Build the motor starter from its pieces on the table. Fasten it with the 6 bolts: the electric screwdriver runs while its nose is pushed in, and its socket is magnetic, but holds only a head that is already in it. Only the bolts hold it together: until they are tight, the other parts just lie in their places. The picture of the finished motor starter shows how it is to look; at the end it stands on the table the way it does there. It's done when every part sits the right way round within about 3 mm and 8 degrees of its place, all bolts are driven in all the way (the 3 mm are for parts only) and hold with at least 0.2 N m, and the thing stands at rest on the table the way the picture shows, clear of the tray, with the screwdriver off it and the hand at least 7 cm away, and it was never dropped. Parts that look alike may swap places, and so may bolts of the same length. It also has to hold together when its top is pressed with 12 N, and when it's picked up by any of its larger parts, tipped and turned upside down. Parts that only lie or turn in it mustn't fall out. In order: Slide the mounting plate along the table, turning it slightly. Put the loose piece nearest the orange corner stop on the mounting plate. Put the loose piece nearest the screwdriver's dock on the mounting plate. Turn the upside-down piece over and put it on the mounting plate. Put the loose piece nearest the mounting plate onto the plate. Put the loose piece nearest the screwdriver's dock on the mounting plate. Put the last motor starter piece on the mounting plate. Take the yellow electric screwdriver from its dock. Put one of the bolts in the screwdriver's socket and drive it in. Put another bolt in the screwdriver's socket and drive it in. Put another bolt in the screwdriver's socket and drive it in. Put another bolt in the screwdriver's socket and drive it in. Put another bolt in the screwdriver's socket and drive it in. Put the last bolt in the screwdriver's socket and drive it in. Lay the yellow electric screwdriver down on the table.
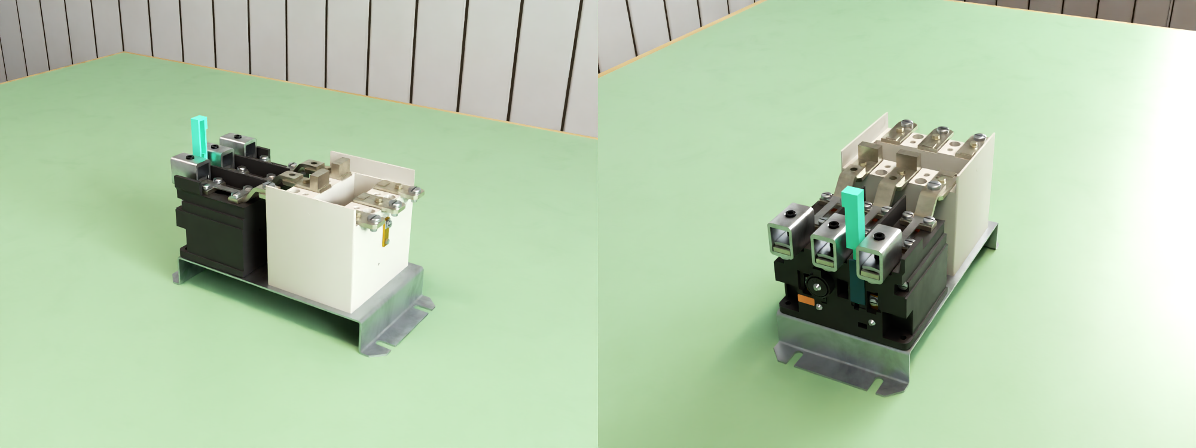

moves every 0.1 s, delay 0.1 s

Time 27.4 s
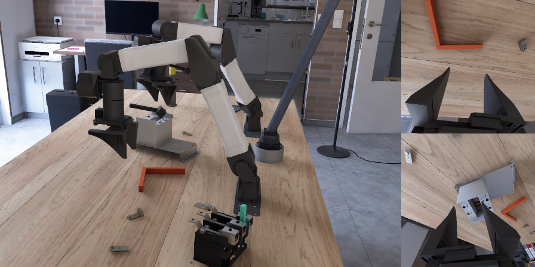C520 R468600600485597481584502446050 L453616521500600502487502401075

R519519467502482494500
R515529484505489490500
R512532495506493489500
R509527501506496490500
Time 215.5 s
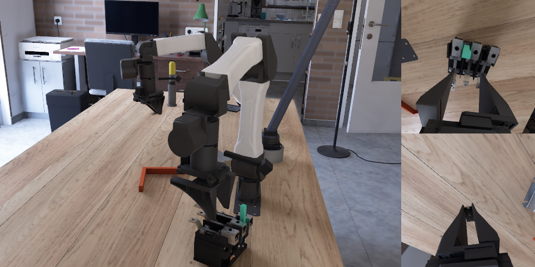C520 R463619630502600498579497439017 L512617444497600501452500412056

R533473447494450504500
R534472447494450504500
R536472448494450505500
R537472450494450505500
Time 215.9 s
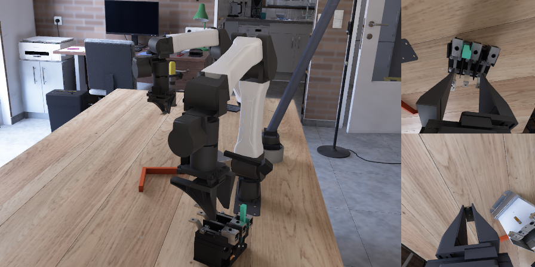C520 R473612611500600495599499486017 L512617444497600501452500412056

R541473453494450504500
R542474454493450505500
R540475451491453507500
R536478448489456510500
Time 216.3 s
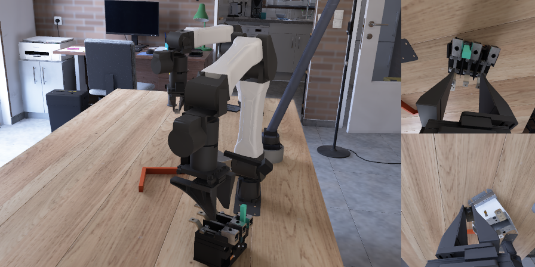C520 R482607598499600492597504526017 L512617444497600501452500412056

R530487455489463508500
R523501465492472505500
R514519479497482501500
R506533488502490497500
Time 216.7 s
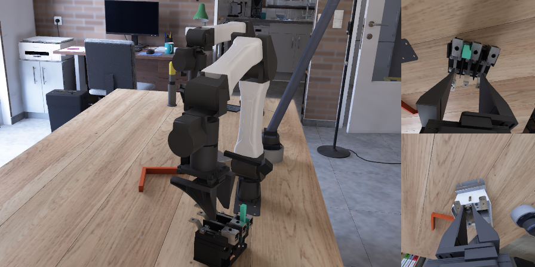C520 R492605588498599486582510556017 L512617444497600501452500412056

R501533493503494496500
R498527494502497496500
R498523493
R499516495
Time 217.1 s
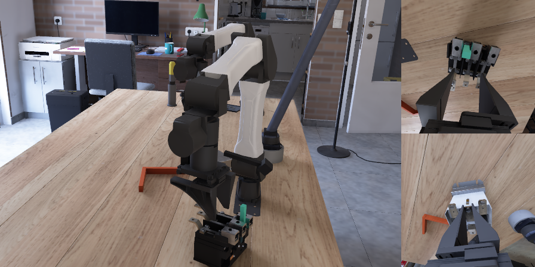C520 R493611587501599490580506560017 L512617444497600501452500412056

R498504497499499500500
R497495500498500502500
R497493500498501502500
R497493500
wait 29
R497493499498500503500
R491493499498501506500
R485493499499501509500
R489494500499501507500
R496495501499500503500
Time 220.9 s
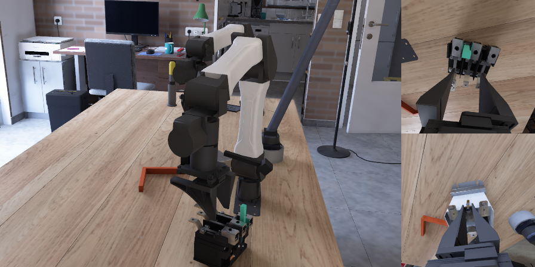C520 R493612587500600490580506560017 L512617444497600501452500412056

R500495501499500501500
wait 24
R503496504500502500500
R507496508502505498500
R506496506
R503496502500502500500
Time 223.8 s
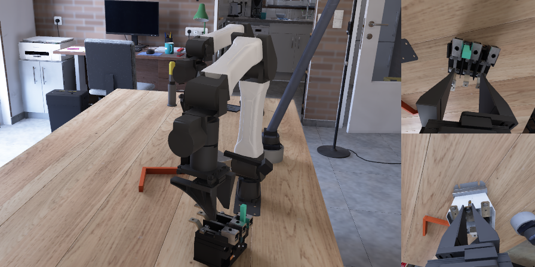C520 R492612587499600491580507559017 L512617444497600501452499412056

R500495499499500501500
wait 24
R499500499
R500508499502500499500
R500513499503500498500
R500515499
R500516500504500497500
R501516501504500496500
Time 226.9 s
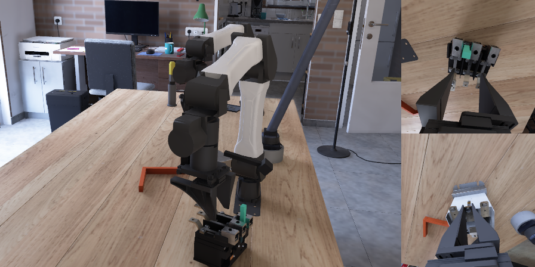C520 R493613587500600492581505559017 L512617444497600501452499412056

R502514501
R503512501503500497500
R502508501502500498500
R501502500500500499500
R501498500499500500500
hold
hold
R501498500
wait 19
R501497499499500501500
R501493499498500502500
R500490498497500502515
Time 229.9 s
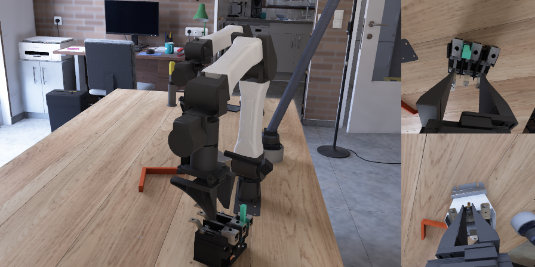C520 R493614587500600493581504559017 L512617444497600501452499412056

R500490499497500502511
hold
hold
hold
hold
R500490498
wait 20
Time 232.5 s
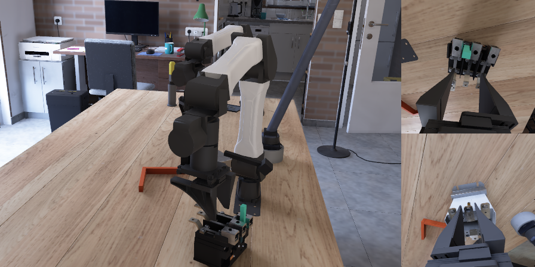C520 R493613587500600492581504559028 L512617444497600501452499412056

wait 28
L503501497499500499496
L505508493499501498500
L506514491499501497496
L506519492
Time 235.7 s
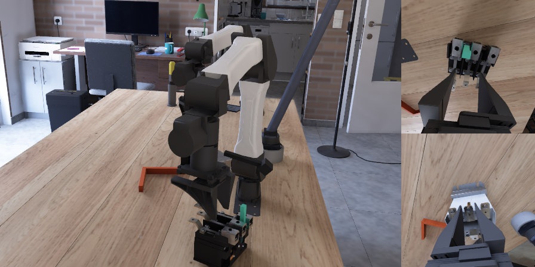C520 R493613587500600492581504559028 L513617443497600501452499412052

L506522494
L505520495
L505516495499500498500
L505512494
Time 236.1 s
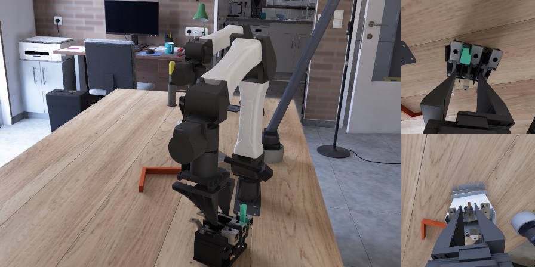C520 R493613587500600492581504559028 L513621443498600502452500412048

hold
L505509496
L503506497
L501502498499500500500
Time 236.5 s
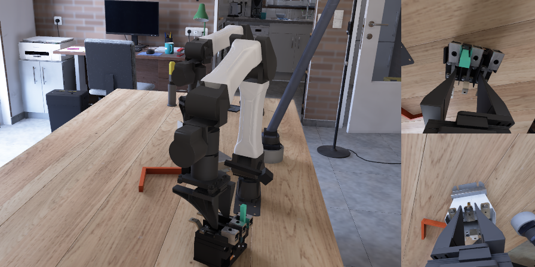C520 R493613587500600492581504559028 L513622443497600501452499412048

L500499499
L499499499499500501500
hold
L500499499
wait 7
L500499499499500500460
L500499499499500500460
L500499500499500500463
hold
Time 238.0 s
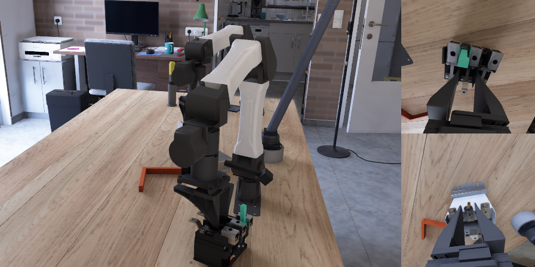C520 R493613587500600492581504559028 L513622443497600500452499412036

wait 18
R500491499
hold
hold
hold
hold
hold
hold
hold
hold
hold
hold
hold
hold
R500487499496500503500 L501493499498500500500
R500480498494500504500 L503480497494500500500
R501475498493500505500 L504471497493500500500
R501474498493500505500 L506468499493499499500
R501477499 L505462499493498499500
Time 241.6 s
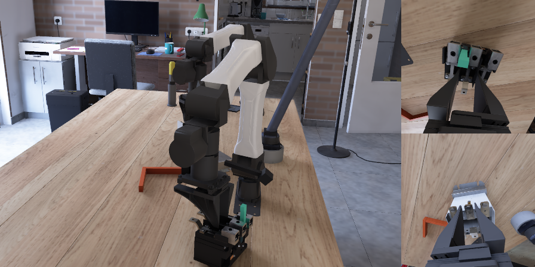C520 R493610587498599490581508559028 L513621443498600501452500412036

R502481501 L501453497490497499500
R503482502 L488451501490497501500
R503476502497500503500 L468457513493499504500
R500470503494501503500 L452464528496501506500
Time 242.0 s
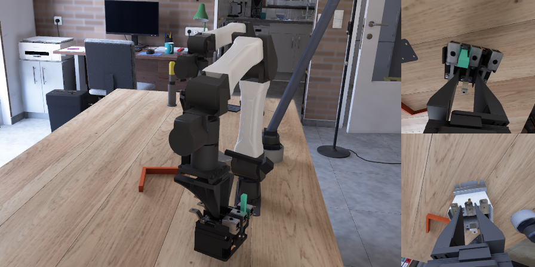C520 R493609587497599488581509558028 L512615444497600499453498412036

R491465505490504502500 L446472541498503505500
R479465511485508502500 L448476550499502504500
R464471521482513503500 L454476555499501504500
R454477532480518503500 L460475557499500504500
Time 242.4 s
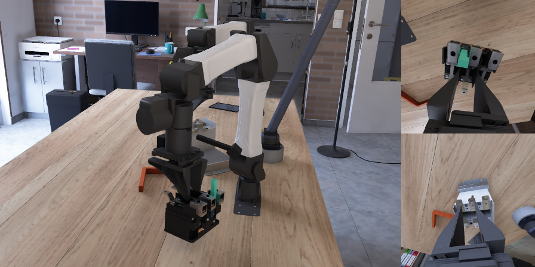C520 R489603589494598482583514554028 L496612456495600501445498416036

R449478536479522505500 L465475559499500504500
R450477537477523507500 L470474561499500504500
R452476538477522508500 L475475563499500503500
R454472538477521510505 L481474565500500503500
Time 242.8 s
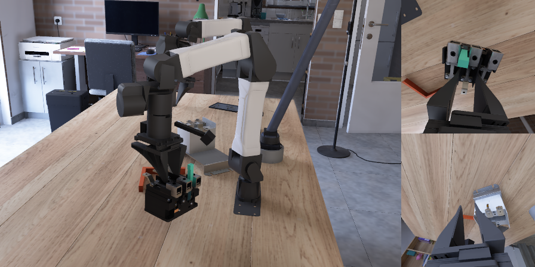C520 R473598605484594470593525528028 L483611476496600504438500421036

R454468538477521512500 L487474567500500503500
R456464538477520514500 L493475568501500502500
R459461539477519516500 L500477570501500502500
R461458541477518518500 L506478571501500501500
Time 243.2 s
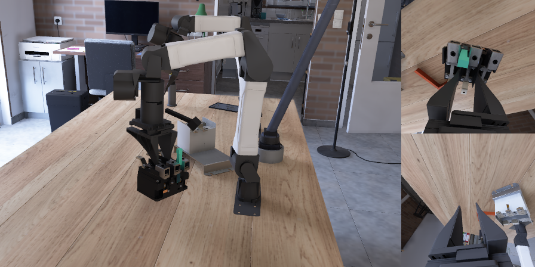C520 R461592618469587461593535505033 L478609493497600505434502425036

R464455543478517520500 L513478570501500501500
R467451543478516521504 L519477568501499501500
R470448543479515522500 L524476567502499501500
R473445542480513523500 L529476565502500501500
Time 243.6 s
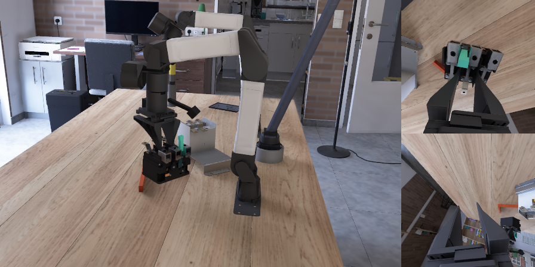C520 R451581635446572456584550477037 L481608517500600507428505431036

R477444542481512523500 L534476562502500500500
R482443543482511523504 L540477559502500499500
R487444545483510523500 L546477556502500499500
R493445547485509522503 L552479552501500498500
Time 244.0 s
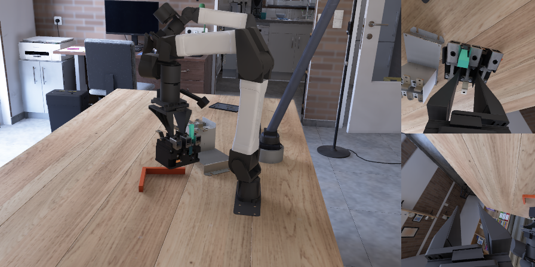C520 R445568651427554457569559458041 L490606536502600508423506436036

R498447549486509522500 L557480548501500498500
R503450550488508520500 L559480544502501498500
R507454552489508519500 L557480540503502499500
R510460554490507517504 L550488535503502499500
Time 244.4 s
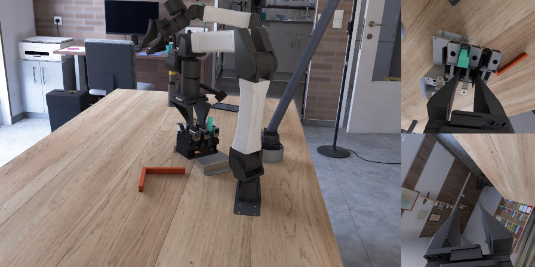C520 R445558667416539462554564446044 L503605550505600507419508442036

R513466555490507515500 L539503528500501497500
R513481557490507512500 L526515520498499496500
R509503561488507507500 L514520514497498496500
R508518563487507503505 L508521509
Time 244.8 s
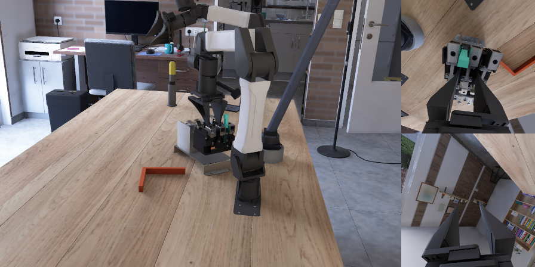C520 R449552689408526471538564434048 L515607558507600506416509446036

R511522563487507502500 L505515505
R514524561487506502500 L504507504
R519528557487506501500
R522531552487506501504
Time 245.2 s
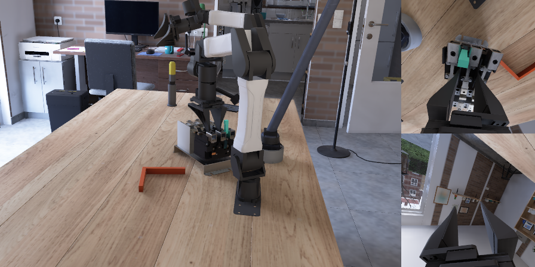C520 R453557707405523479531558425053 L515610559508600504417509445036

R523535549487505501500
R523541546486505501500 L506500499499500498500
R524547545485505500500 L506500499
R526551541484505500500
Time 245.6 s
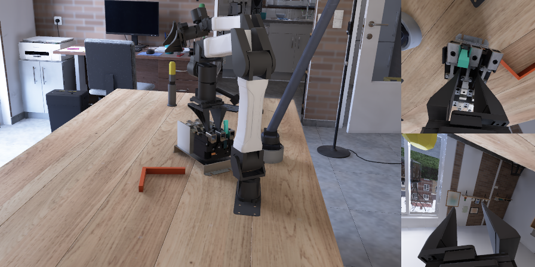C520 R463568724403522486523547415057 L514611559508600504417509445036

R528552537483505500500
R530552532483504500500
R530553528483504501500
R531555525483505501500
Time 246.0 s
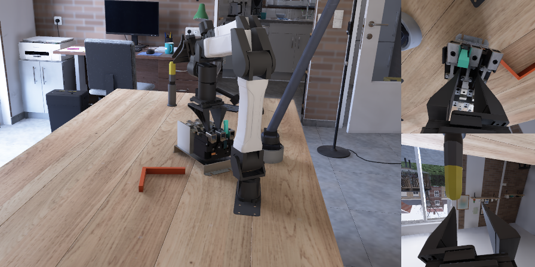C520 R472581734403522491517535408057 L514611559508600504417509445036

R532557521482505501500
R529555516483505501500
R521550512484504500500
R507538508489503500500
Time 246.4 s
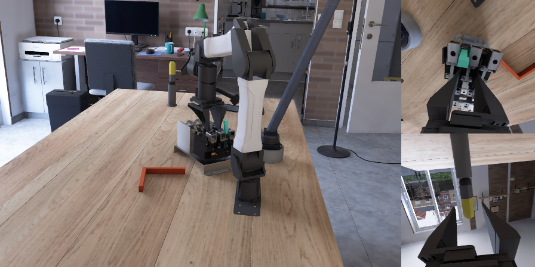C520 R482597741403523495510519402057 L514611559508600504417509445036

R490520508496501500500
R481508507501500500500
R481504506
R483503505
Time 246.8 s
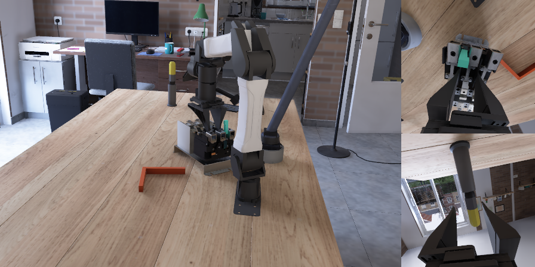C520 R481604742403523494509512401057 L515611559508600504417509445036

hold
R494499508 L505498499499500499500
R499497505502501500500 L502494497500500500500
R501495501 L501492496500500501500
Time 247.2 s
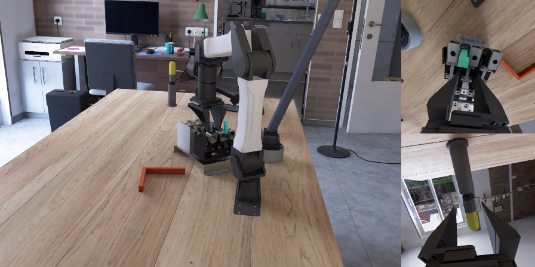C520 R479604742403523494510513401057 L514611559508600504417509445036

R501495501501500500500 L501491496
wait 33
L499492498502500503500
L497492499505501506500
L496493499506501506500
L497494498
L498495497505501506500
L498496496504501505500
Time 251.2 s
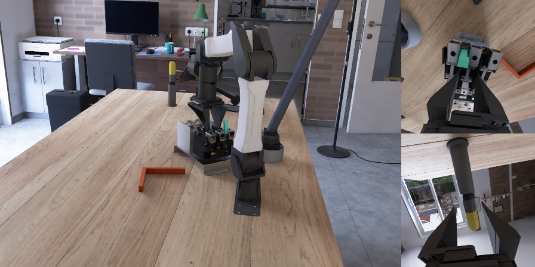C520 R479604742403523494510513401057 L514610559505600507417508445036

hold
hold
L500494499503501503500
L501494500502500501500
hold
